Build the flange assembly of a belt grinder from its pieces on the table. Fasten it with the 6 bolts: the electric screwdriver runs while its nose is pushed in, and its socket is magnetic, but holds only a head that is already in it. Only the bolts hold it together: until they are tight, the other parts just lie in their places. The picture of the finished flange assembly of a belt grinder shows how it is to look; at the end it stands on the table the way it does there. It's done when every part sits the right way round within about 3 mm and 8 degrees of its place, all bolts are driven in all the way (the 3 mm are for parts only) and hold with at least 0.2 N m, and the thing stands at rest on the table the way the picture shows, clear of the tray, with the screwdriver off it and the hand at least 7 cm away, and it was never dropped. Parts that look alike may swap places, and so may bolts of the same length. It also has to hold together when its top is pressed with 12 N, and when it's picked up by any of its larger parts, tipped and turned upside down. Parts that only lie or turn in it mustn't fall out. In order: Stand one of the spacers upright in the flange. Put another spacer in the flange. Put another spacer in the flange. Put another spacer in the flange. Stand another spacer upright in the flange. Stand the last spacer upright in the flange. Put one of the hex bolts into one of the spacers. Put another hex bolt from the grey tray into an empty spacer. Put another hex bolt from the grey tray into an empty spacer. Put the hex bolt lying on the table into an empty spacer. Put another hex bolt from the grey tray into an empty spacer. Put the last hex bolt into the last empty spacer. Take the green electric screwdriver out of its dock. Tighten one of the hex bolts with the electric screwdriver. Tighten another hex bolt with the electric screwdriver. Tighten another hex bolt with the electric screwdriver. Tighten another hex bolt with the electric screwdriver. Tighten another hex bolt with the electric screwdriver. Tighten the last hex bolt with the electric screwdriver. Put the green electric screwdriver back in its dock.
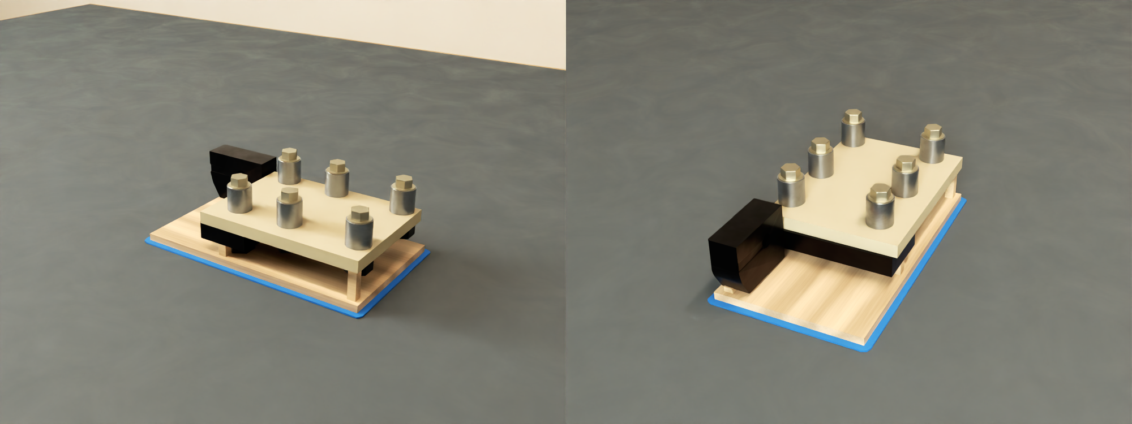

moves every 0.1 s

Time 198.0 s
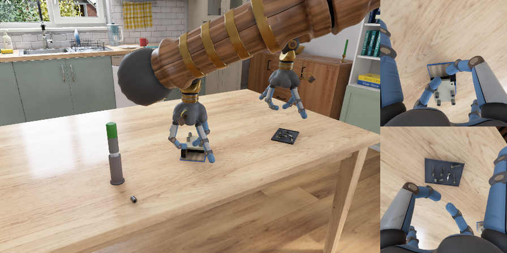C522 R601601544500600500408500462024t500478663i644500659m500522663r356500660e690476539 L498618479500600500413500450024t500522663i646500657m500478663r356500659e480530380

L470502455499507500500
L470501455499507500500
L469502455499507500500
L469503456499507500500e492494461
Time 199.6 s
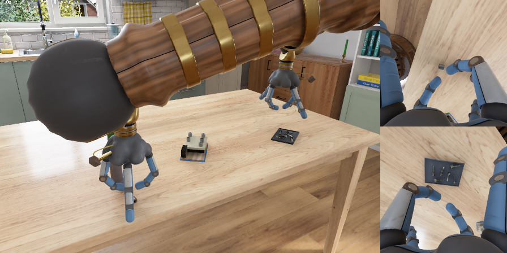C522 R601601544500600500408500462024t500478663i644500659m500522663r356500660e690476539 L457622420500600500402500480024t500522663i646500657m500478663r356500659e473521321

L501499500
hold
hold
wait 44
L503499497
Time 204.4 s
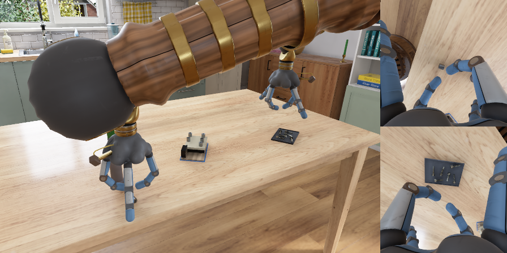C522 R601601544500600500408500462024t500478663i644500659m500522663r356500660e690476539 L457622421500600499402500480024t500522663i646500657m500478663r356500659e473521322

L507499492
L511499484
L516499476
L522499469e508498471
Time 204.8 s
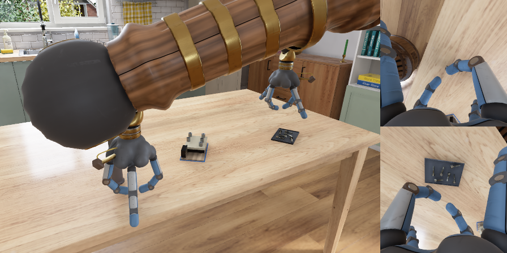C522 R601601544500600500408500462024t500478663i644500659m500522663r356500660e690476539 L462621414500600500402499480024t500522663i646500657m500478663r356500659e475521315

L525499464500499500500
L523498466500494500500
L519498472500486499500
L512499480500477499500
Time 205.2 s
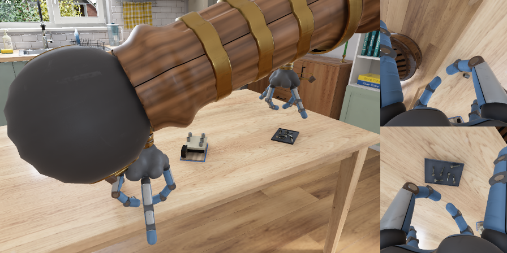C522 R601601543500600500408500462024t500478663i644500659m500522663r356500660e690476539 L471621401499600500405499470024t500522663i646500657m500478663r356500659e481522300

L503500488500469499500
L498499495499465499500
L497499498499464500500
L493500504500468500500
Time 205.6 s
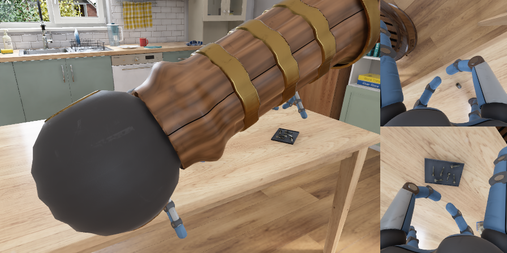C522 R601601544500600500408500462024t500478663i644500659m500522663r356500660e690476539 L471621398500600500431500427024t500522663i646500657m500478663r356500659e487530296

L489501513500476500500e499513516
L485501524500485500500
L480502534500493500500
L478503536
